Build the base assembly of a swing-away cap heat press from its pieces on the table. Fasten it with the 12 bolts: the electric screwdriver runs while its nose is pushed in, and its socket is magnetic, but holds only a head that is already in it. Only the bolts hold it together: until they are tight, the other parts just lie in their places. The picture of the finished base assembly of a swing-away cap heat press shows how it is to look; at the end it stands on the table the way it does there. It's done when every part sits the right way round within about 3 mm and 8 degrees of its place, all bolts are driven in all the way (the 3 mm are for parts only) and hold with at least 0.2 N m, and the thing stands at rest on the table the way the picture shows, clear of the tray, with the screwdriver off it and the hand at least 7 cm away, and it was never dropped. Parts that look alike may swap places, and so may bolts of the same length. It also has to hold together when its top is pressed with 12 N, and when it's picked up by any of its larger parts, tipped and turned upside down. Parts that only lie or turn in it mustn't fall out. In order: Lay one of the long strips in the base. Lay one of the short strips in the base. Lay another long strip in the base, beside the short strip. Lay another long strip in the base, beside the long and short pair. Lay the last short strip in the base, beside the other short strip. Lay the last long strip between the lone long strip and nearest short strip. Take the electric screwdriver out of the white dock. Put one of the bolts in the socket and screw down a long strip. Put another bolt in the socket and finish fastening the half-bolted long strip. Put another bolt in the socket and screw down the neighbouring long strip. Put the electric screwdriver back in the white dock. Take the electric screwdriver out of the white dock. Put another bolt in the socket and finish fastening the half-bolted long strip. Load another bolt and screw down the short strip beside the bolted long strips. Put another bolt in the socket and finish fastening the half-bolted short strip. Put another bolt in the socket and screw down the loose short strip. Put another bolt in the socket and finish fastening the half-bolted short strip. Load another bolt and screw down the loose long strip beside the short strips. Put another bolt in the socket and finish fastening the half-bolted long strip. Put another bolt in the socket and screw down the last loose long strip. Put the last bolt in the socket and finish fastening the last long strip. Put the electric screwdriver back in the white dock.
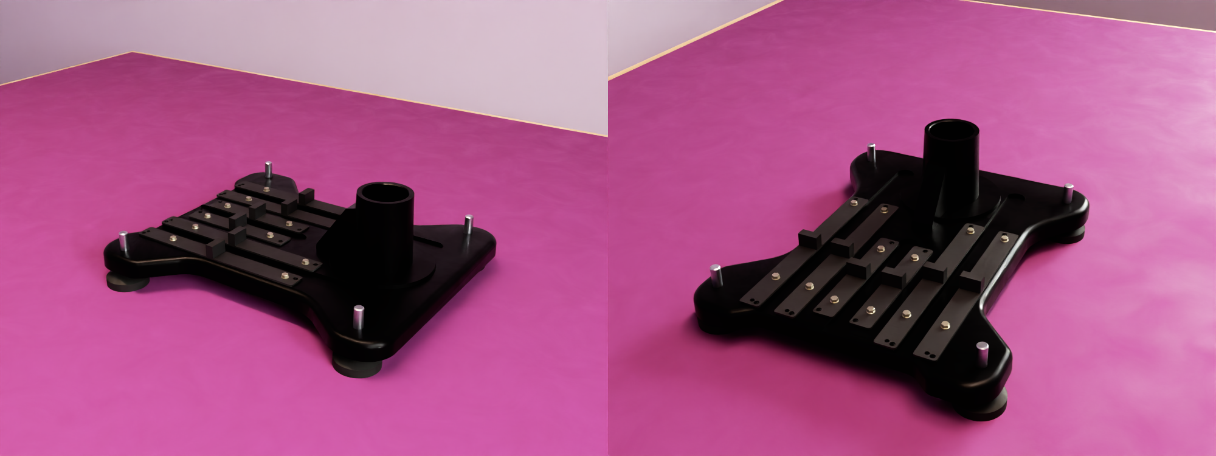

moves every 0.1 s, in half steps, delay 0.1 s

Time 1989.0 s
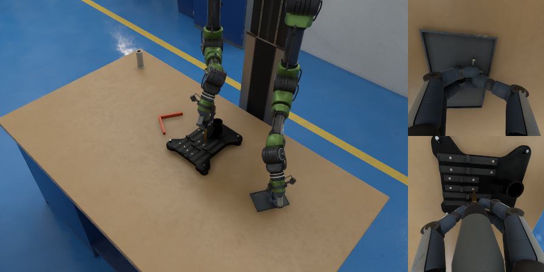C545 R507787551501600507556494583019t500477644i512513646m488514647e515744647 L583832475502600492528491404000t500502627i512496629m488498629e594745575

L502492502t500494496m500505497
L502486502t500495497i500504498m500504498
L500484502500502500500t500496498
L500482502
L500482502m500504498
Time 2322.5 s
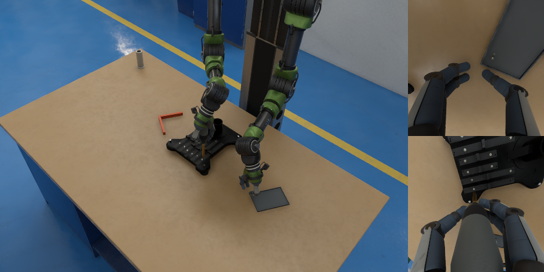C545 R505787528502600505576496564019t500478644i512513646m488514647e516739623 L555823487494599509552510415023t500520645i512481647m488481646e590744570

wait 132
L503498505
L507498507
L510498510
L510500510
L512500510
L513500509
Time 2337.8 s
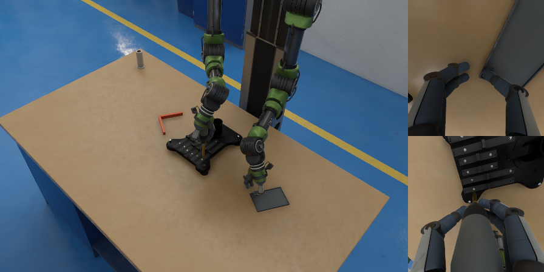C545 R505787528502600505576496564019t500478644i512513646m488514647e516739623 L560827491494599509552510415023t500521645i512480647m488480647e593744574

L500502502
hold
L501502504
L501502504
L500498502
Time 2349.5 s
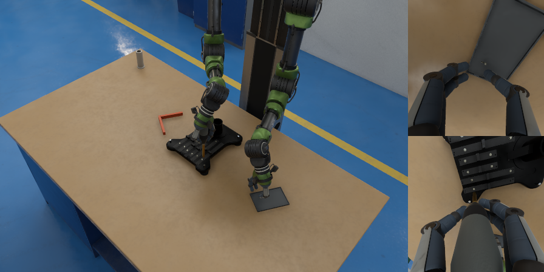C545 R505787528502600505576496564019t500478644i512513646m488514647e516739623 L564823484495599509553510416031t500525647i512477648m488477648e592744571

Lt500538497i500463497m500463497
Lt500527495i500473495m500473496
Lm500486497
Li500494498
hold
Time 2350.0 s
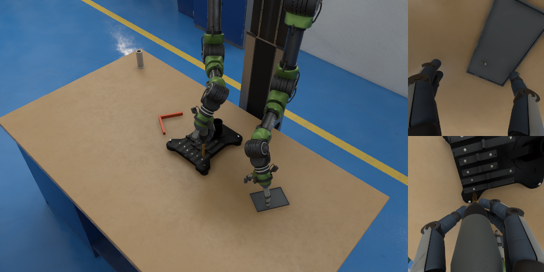C545 R505787528502600505576496564019t500478644i512513646m488514647e516739623 L564823484495599509553510416126t500573646i512428647m488429648e592744571

hold
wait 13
L500484502500500502500
L497466504500496502500
L497460506497488506500
L496466509496478511500t500499500i500502500m500502500
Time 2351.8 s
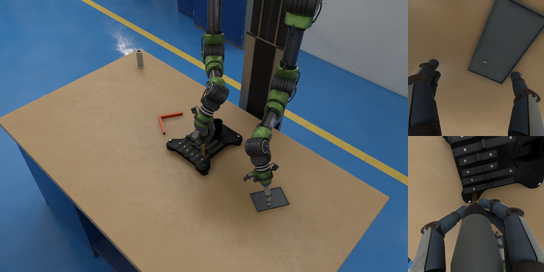C545 R505787528502600505576496564019t500478644i512513646m488514647e516739623 L564821484495599509554511416126t500575646i512426647m488426647e592744571

Rm500478490 L495480513495470515500t500490500i500510500m500510500
L495490515495464517500t500489500i500512500m500511500
L495498515494462519500t500489499i500511499m500510499
L495500513494460519500t500490499i500511499m500510499
L497502514494460519500t500489500i500511500m500511500
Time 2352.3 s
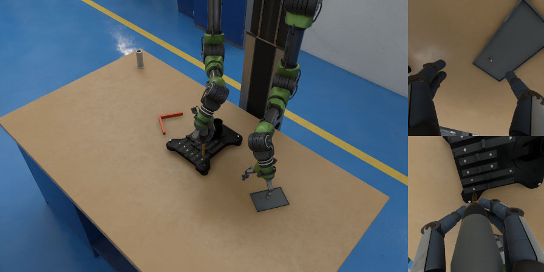C545 R505787528502600505576496564019t500478644i512513646m488514647e516739623 L562817486481598502571515432107t500563646i512439647m488438647e594745576

L498502512494460519500t500488500i500513500m500512500
L498502510495458517500t500488500i500513499m500512500
L498502510495458517500t500489497i500512495m500512497
L500502508495458517500t500488492i500513489m500512492
L500502508495458517500t500487486i500513485m500513486
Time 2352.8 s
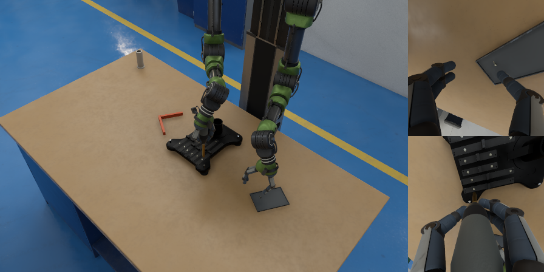C545 R505787528502600505576496564019t500478644i512513646m488514647e516739623 L562817488469594489587524456071t500546644i512458644m488456645e596745580

L502502509495458517500t500488487i500511489m500512487
L503502507495458517500t500489491i500510494m500510491
L503502507495458517500t500489496i500510498m500510496
L503502507495458517500t500490498i500513499m500509498
L505500507495458515500t500488499i500513499m500513499
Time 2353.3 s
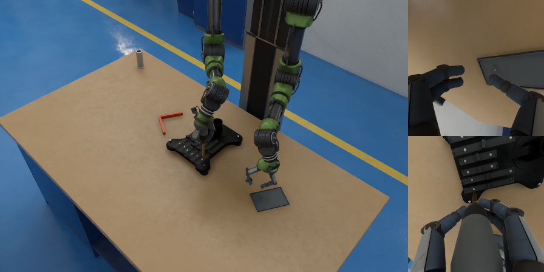C545 R505787528502600505576496564019t500478644i512513646m488514647e516739623 L562818489462589474592535485036t500528630i512475631m488473631e597744584

L505500507495458515500t500488500i500510500m500512500
L505500507495458515500t500495500i500505500m500507500
L504502509495458517500t500495500i500503500m500505500
L502502509495458517500t500497498i500502499m500502499
L500500508497460518500t500493496i500505498m500505498
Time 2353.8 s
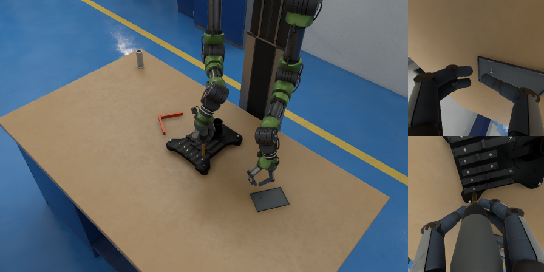C545 R505787528502600505576496564019t500478644i512513646m488514647e516739623 L563818489462583458588546513013t500516630i512487630m488486630e599744588

L500500508497460518500t500489493i500509496m500508496
L499500508497458518500t500491495
L498500510497458518500t500503503i500497502m500498502
L496500509499458518500i500494503
L496500509499460518500m500495503
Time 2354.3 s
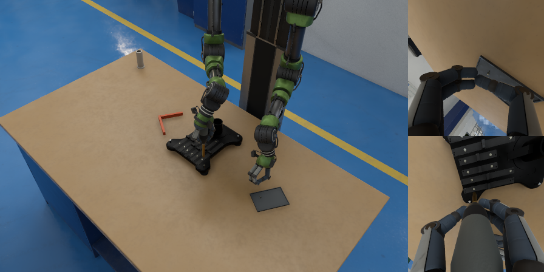C545 R505787528502600505576496564019t500478644i512513646m488514647e516739623 L563819490467577445572558538000t500508626i512492628m488491629e600744591

L497500507499460518500
L497500507499460518500
L497500507499460518500
L497500506498458520500
L497498506501458518500
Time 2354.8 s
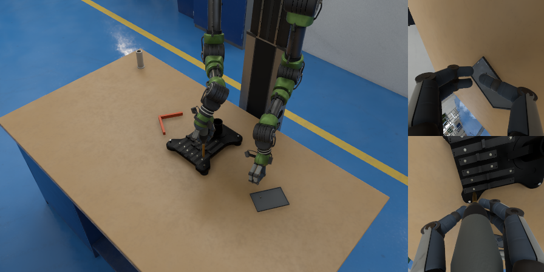C545 R505787528502600505576496564019t500478644i512513646m488514647e516739623 L562819491476572435549567557009t500513629i512488630m488488630e602743593

L499498506501458518500
L499500504501460518500
L501500504501460518500
L503500505501458516500
L503500505501458516500
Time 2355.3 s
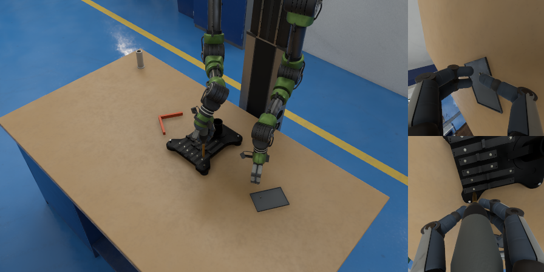C545 R505787528502600505576496564019t500478644i512513646m488514647e516739623 L562819492487570430521571567009t500513629i512488630m488488630e602743593

L503500505501458516500
L503500505501458516500
L503500505503458517500
L503500505503458517500
L503500505503458517500
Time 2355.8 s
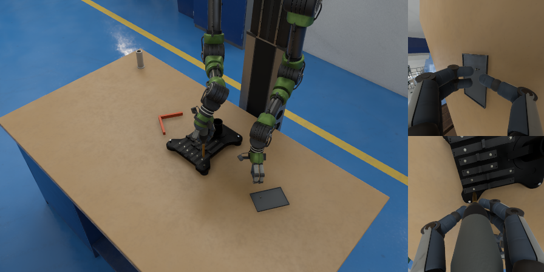C545 R505787528502600505576496564019t500478644i512513646m488514647e516739623 L563820492503570429486571570009t500513629i512488630m488488630e603743593

L503502507503458515500
L501502506505458515500
L501500504505458517500
L499500504505458517500
L498500502505458515500
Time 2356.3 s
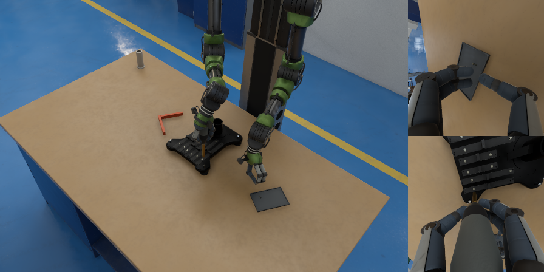C545 R505787528502600505576496564019t500478644i512513646m488514647e516739623 L564820493516574435456565562009t500513629i512488630m488488630e602743592

L496500501507460516500
L496498499507460516500
L496498499507458518500
L494498499507458516500
L494498499507458516500
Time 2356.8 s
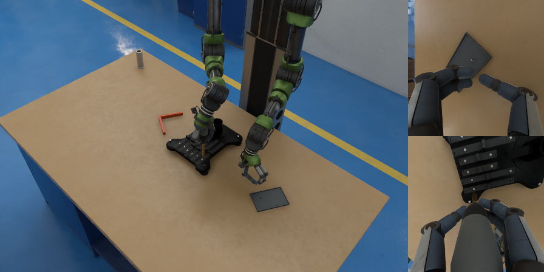C545 R505787528502600505576496564019t500478644i512513646m488514647e516739623 L563821493526580446431555547009t500513629i512488630m488488630e600744589

L494498497507460516500
L497498495509458516500
L497498495509458516500
L499498496510458514500
L499500496508458514500
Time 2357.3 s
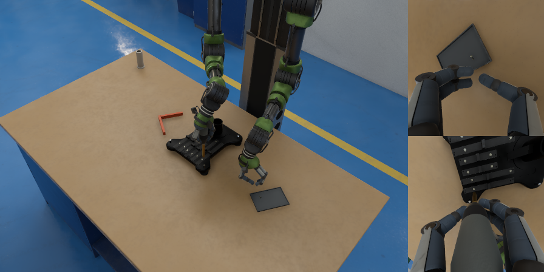C545 R505787528502600505576496564019t500478644i512513646m488514647e516739623 L563821492532587461413543525009t500513629i512488630m488488630e598744585

L501500496508458514500
L500502498507458516500
L502502498509458516500
L502502498510458514500
L502502498510458514500
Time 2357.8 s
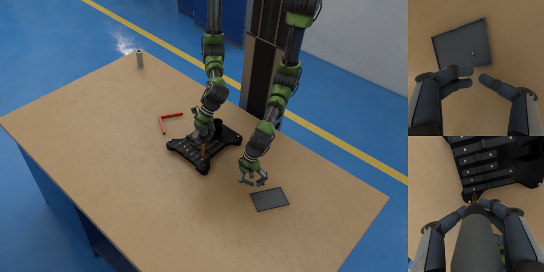C545 R505787528502600505576496564019t500478644i512513646m488514647e516739623 L563822491532592478405532498009t500513629i512488630m488488630e596745581

L502502500508458514500
L502504500508458514500
L502502498507458516500
L502502498509458516500
L500502498509458516500
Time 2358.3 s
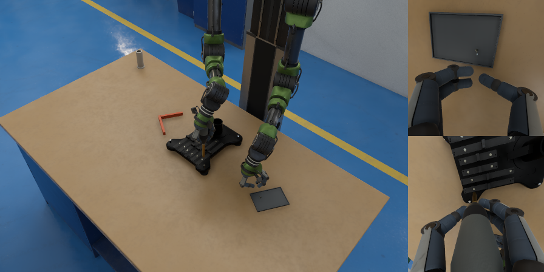C545 R505787528502600505576496564019t500478644i512513646m488514647e516739623 L563823491526596494408523468009t500513629i512488630m488488630e595745579

L500504498510458514500
L500504498509458516500
L498502498509460516500
L499502496509460516500
L499502496509460516500
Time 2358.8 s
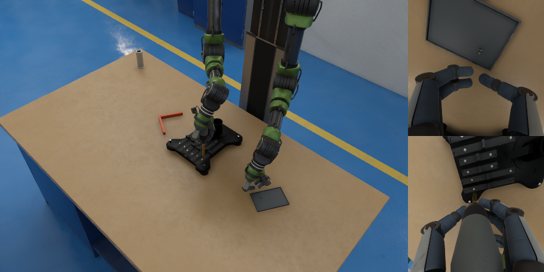C545 R505787528502600505576496564019t500478644i512513646m488514647e516739623 L563824490513599508420516442009t500513629i512488630m488488630e594745576

L499502494509458516500
L497502493507460516500
L498504491507462516500
L498506491507464516500
L498508491506470513500
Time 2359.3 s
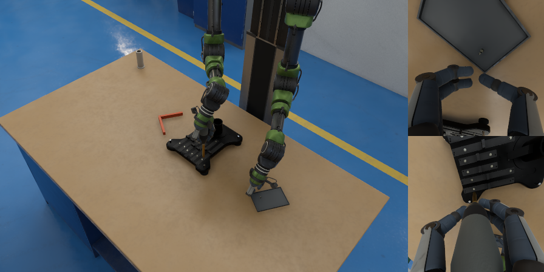C545 R505787528502600505576496564019t500478644i512513646m488514647e516739623 L562825488497599517440512421009t500513629i512488630m488488630e594744574

L499512496504480509500
L500512500501488504500
L500508502
hold
hold
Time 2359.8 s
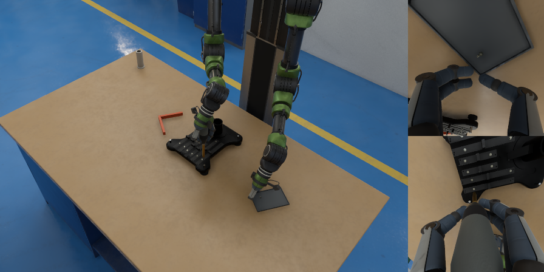C545 R505787528502600505576496564019t500478644i512513646m488514647e516739623 L561828487490598518450511414009t500513629i512488630m488488630e594744573

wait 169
L504498501
L509500498500498500500
L511500496
L511500494500496500500
L511500496
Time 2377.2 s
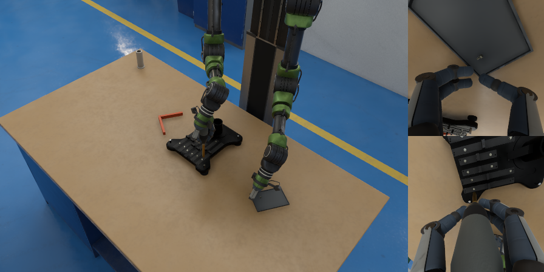C545 R505787528502600505576496564019t500478644i512513646m488514647e516739623 L563828487490598518450511414009t500513629i512488630m488488630e594744572

L513502496
L513502496500498500500
L511504496500496500500
L511504496
L509506496500496500500
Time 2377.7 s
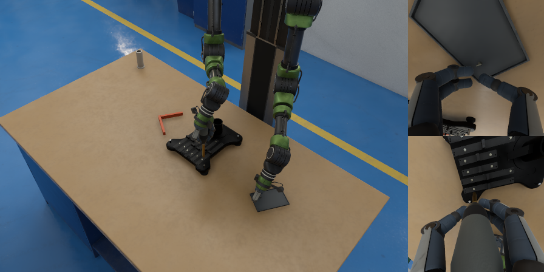C545 R505787528502600505576496564019t500478644i512513646m488514647e516739623 L565829485489598518452511413009t500513629i512488630m488488630e594744571

L507506497
L504508501
L502506502
L500506502
L500504502
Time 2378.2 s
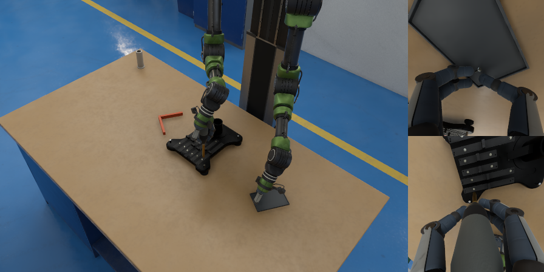C545 R505787528502600505576496564019t500478644i512513646m488514647e516739623 L566831484489598518454511412009t500513629i512488630m488488630e594744570

hold
L500502502
Rm500478489 L500504502
L500498502t500501501
hold
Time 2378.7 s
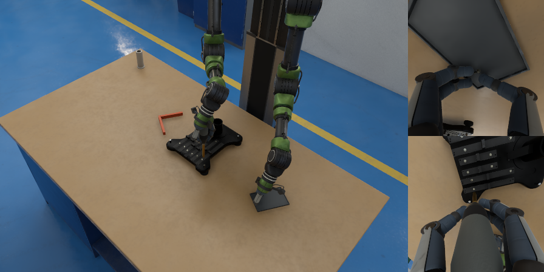C545 R505787528502600505576496564019t500478644i512513646m488514647e516739623 L566832484489598518454511412008t500513628i512488630m488488630e594744569

hold
hold
hold
hold
Lt500502501
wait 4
L501500504
L501502504
L501504504498498500500
hold
Lt500501502
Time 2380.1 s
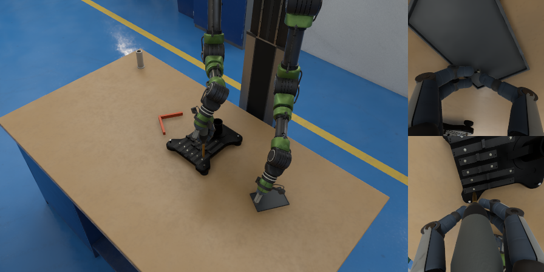C545 R505787528502600505576496564019t500478644i512513646m488514647e516739623 L566832484489598518454511412009t500514629i512488630m488488630e594744570

hold
Lt500499501i500502500m500502500
Lt500496500i500505500m500505500
Lt500495500
Li500505500m500505500
Lt500496501i500505500m500505500
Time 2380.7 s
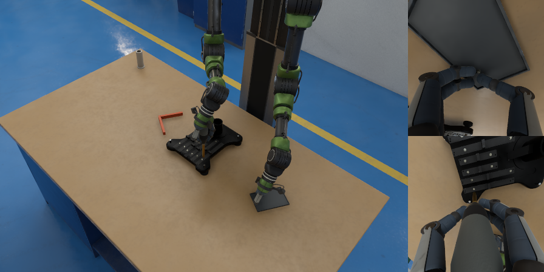C545 R505787528502600505576496564019t500478644i512513646m488514647e516739623 L566832484489598517454510412000t500509628i512492630m488492631e594744570

Lt500500501i500501500m500501500
Lt500495497i500504498m500505497
Lt500490493i500508496m500508495
L500498502t500488492i500509495m500510494
L500494502
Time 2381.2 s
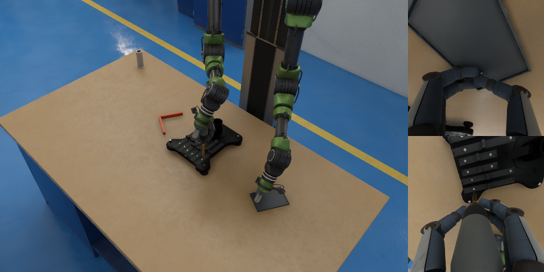C545 R505787528502600505576496564019t500478644i512513646m488514647e516739623 L567832484489598517454510412000t500503626i512497629m488497629e594744570

Li500507496m500507496
L502494502i500508496
L502494502
L500492502
L500490502m500507496
